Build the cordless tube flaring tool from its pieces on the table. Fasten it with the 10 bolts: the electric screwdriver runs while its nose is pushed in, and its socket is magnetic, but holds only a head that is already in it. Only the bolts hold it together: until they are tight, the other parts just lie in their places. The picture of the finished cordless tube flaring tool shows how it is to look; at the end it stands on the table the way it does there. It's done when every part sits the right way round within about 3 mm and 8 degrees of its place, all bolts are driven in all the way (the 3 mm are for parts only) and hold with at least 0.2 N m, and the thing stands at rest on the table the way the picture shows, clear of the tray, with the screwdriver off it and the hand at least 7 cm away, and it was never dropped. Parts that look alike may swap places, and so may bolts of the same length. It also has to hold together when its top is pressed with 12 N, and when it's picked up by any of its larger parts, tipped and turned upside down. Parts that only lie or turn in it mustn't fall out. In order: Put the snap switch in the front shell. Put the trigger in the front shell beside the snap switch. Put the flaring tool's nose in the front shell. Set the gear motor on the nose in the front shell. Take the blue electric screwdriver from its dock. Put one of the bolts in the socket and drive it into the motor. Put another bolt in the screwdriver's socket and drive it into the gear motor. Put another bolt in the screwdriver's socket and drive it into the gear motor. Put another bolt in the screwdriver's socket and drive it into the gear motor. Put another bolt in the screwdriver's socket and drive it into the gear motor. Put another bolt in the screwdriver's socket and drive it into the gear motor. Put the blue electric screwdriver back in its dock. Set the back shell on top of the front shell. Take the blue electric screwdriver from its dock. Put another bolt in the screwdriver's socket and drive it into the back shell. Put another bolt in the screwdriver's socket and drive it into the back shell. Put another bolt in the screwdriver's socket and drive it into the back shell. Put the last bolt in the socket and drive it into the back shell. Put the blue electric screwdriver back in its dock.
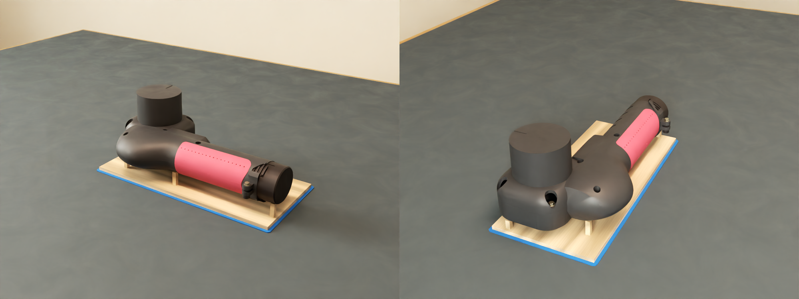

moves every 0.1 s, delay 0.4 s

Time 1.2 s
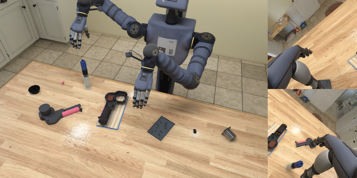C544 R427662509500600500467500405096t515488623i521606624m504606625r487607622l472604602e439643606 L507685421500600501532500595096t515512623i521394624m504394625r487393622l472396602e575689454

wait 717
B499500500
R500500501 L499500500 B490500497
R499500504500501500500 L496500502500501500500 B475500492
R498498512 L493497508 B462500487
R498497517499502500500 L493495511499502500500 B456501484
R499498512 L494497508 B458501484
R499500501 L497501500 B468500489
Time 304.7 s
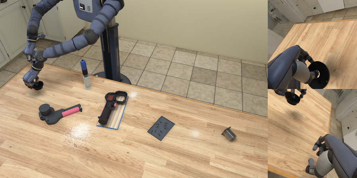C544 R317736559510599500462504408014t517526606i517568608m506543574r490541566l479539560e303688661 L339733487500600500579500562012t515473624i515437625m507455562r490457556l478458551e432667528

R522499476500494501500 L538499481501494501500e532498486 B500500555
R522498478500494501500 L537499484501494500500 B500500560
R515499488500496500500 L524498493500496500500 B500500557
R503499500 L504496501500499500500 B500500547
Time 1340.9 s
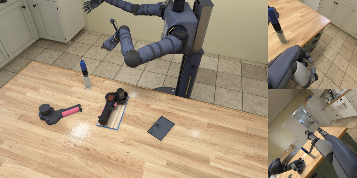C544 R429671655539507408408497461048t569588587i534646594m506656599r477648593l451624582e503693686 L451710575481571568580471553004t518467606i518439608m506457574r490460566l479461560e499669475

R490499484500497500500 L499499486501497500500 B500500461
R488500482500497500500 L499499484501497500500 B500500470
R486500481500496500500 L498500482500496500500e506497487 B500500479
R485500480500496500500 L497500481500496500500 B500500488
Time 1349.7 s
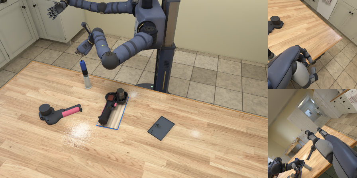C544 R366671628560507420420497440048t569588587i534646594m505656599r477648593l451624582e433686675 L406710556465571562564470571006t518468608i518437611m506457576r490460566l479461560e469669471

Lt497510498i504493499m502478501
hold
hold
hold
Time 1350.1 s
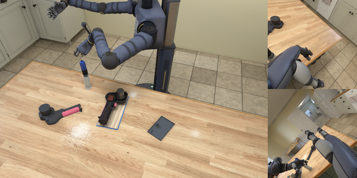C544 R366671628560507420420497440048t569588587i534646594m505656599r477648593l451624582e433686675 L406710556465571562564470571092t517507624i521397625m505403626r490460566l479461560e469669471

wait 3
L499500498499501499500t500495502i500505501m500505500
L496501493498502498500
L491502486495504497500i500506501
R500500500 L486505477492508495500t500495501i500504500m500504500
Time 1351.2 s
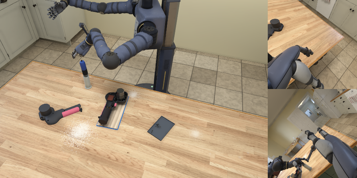C544 R366671628560507420420497440048t569588587i534646594m505656599r477648593l451624582e433686675 L403711552471575559567472569093t515508624i524401626m506398626r490460566l479461560e470668470

L477509457490514494500t500482501i500510501m500509500l501500497
L478509457492514495500t500487501i500507501m500507500r500500497
L479510457493514497500t500510498i500494499m500496500r500500502l500500502
L479509456494514498500r500500502l500500502
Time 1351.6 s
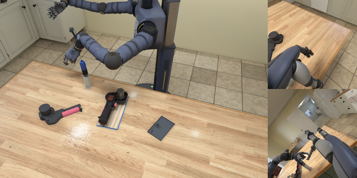C544 R366671629560507420420497440048t569588587i534646594m505656599r477648593l451624582e433686675 L394716535491586550576474560083t515502625i524404626m506403626r490460566l479461559e473666467

L481508456494514499500
L483508457494513501500r500500501l500500501
L484509458495513502500
L485508457495512502500t500501500e497503503
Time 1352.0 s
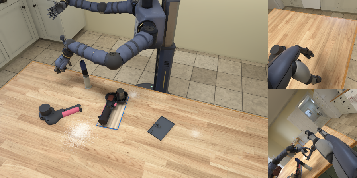C544 R366671629560507420420497440048t569588587i534646594m505656599r477648593l451624582e433686675 L384720515506592540585475545071t515494626i524408626m506407626r490460564l479461558e473666467

Re500502500 L485506456494511503500
Re499506500 L487508455493511505500
Re499509501 L489511455492511505500
Re499508501 L489509454492510506500
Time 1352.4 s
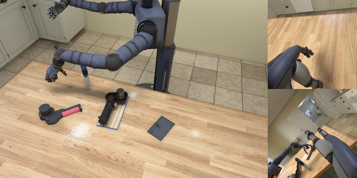C544 R366671629560507420420497440048t569588587i534646594m505656599r477648593l451624582e433686675 L377724496513594531593478529084t515503624i524403625m506403626r490460566l479461560e472669468

Re499508501 L491509454491509506500
Re499508501 L491508455491508506500
Re499508501 L492508460491507506500
Re499508501 L495506467492505505500
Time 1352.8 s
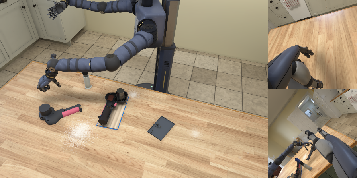C544 R366671628560507420420497440048t569588587i534646594m505656599r477648593l451624582e434684675 L371728475511598519598486515085t515503624i524403625m506403626r490460566l479461560e470671470

Re499508501 L498504475494504504500e497508502
Re499508501 L498502484496503503500
Re499508501 L498501491
Re499508501 L499500496499501501500
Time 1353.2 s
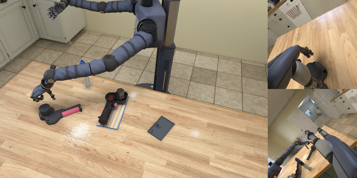C544 R366671628560507420420497440048t569588587i534646594m505656599r477648593l451624582e434684675 L367732454504600504600496504085t515503624i524403625m506403626r490460566l479461560e466675474

Re499508501
Re499508501
Re499508501
Re499508501
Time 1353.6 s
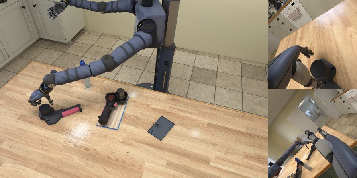C544 R366671629560507420420497440048t569588587i534646594m505656599r477648593l451624582e434684675 L366732449501600500600499501085t515503624i524403625m506403626r490460566l479461560e464676475

Re499508501
Re499508501
Re499508501
Re499508501
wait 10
L499503500
L499508500
L498513500499499499500
L498516499
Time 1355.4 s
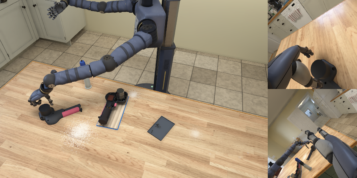C544 R366671628560507420420497440048t569588587i534646594m505656599r477648593l451624582e434684675 L366732449500600500600500501085t515503624i524403625m506403626r490460566l479461560e465676475

L499517499500499500500
L500515499
L499511499
L499509500
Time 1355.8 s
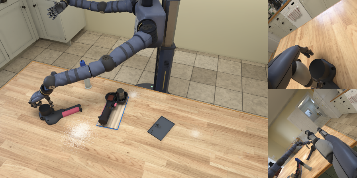C544 R366671628560507420420497440048t569588587i534646594m505656599r477648593l451624582e434684675 L366737449501600499600499502085t515503624i524403625m506403626r490460566l479461560e462679479

L500506500
L500502500
hold
hold
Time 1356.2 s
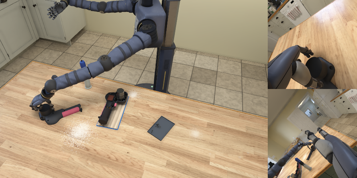C544 R366671628560507420420497440048t569588587i534646594m505656599r477648593l451624582e434684675 L365743449501600500600499502085t515503624i524403625m506403626r490460566l479461560e459681482

hold
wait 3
Lt500495500i500505500m500504500
hold
Li500505500m500504500
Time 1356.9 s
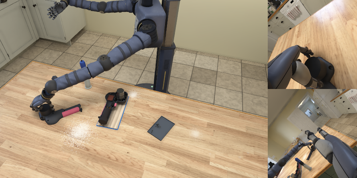C544 R366671629560507420420497440048t569588587i534646594m505656599r477648593l451624582e434684675 L365744449501600500600499503085t515503624i524403625m506403626r490460566l479461560e459681483

Lt500496500i500505500m500505500
Lt500496500i500505500m500505500
Lt500496500i500505500m500505500
Lt500496500i500505500m500505500
Lt500501500i500505500m500505500
Lt500501500i500505500m500505500
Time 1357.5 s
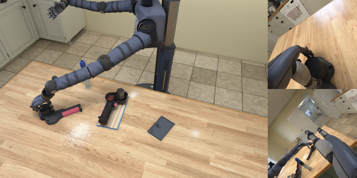C544 R366671629560507420420497440048t569588587i534646594m505656599r477648593l451624582e434684675 L365744449501600500600499503074t515498625i524409625m506408626r490460566l479461560e459681483

Li500505500m500505500
Li500505500m500505500
Li501500500m500505500
Lt500493500i500502500m500503499l500500499
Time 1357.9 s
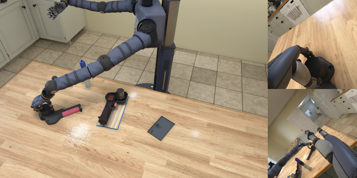C544 R366671628560507420420497440048t569588587i534646594m505656599r477648593l451624582e434684675 L365744449501600500600499503064t515495625i523417625m506416626r490460566l479461560e459681483

Lt500484499i499506499m500506498r500500497l500500497
Lt501477498i499510499m500509497l501500497
Lt501479499r500500497
Lt501479498i499512499m500512498r500500497l501499497
hold
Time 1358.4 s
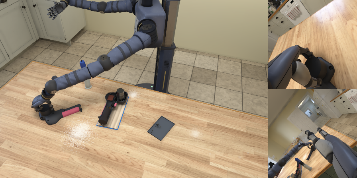C544 R366671629560507420420497440048t569588587i534646594m505656599r477648593l451624582e434684675 L365744449501600500600499503059t515494624i524420625m506420625r490460566l479461559e459681483

Lr500500497
Lr500500497l500500498
Ll500500498
Lr500499497l500500498
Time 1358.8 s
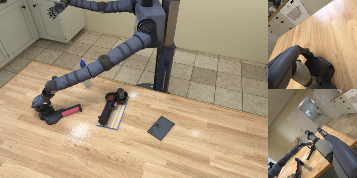C544 R366671629560507420420497440048t569588587i534646594m505656599r477648593l451624582e434684675 L365743449501600500600499503053t515490625i524423625m506422625r490460562l480461556e459681483

Ll500499498
hold
Lr499499499
Ll499499499
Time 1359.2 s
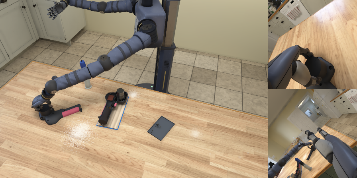C544 R366671629560507420420497440048t569588587i534646594m505656599r477648593l451624582e434684675 L365743449501600500600499503053t515490625i524423625m506422625r490459558l479460552e459681483

Lr500499499
Lr500498499
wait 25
L501497500
L501490500
L500482500
L500477500
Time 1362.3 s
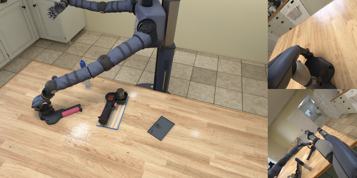C544 R366671629560507420420497440048t569588587i534646594m505656599r477648593l451624582e434684675 L365743449501600500600499503053t515490625i524423625m506422625r490457556l478458551e459681483

L500474500
L500472502
L501475501
L501481501
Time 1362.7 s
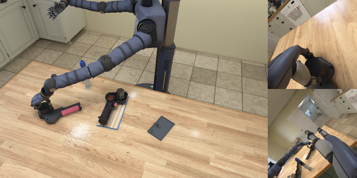C544 R366671628560507420420497440048t569588587i534646594m505656599r477648593l451624582e434684675 L365737449501600500600499503053t515490625i524423625m506422625r490457556l478458551e461679479

L501488500
hold
hold
hold
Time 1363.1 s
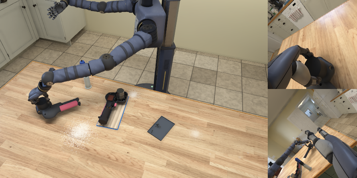C544 R366671628560507420420497440048t569588587i534646594m505656599r477648593l451624582e434684675 L365727449501600500600499503053t515490625i524423625m506422625r490457556l478458551e463674476

hold
hold
R500500500 L501499500 B500500503
R499500494500499500500 L506499495500499499500 B500500512
R498500484500497500500 L514499485500497499500 B500500523
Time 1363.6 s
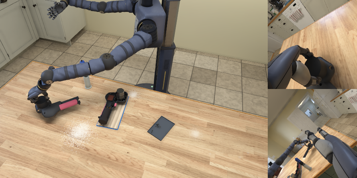C544 R366671628560507420420497440048t569588587i534646594m505656599r477648593l451624582e434684675 L365726449501600500600499503053t515490625i524423625m506422625r490457556l478458551e464674476

R498499479500497500500 L518500479500497500500 B500500524
L510501488 B500500513
R501499508500501500500 L493499508500501500500
R501502524500503500500 L482496522500503500500
R501502522500503500500 L484496519499503499500
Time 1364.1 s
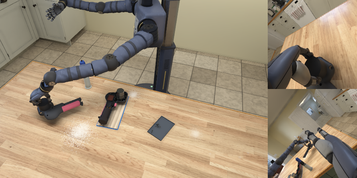C544 R364672620564506424424497436048t569588587i534646594m505656599r477648593l451624582e430683668 L373725441502600499600498508053t515490625i524423625m506422625r490457556l478458551e470674471

R502499509 L493498508
Lt502478497
hold
R500500499 L501500500
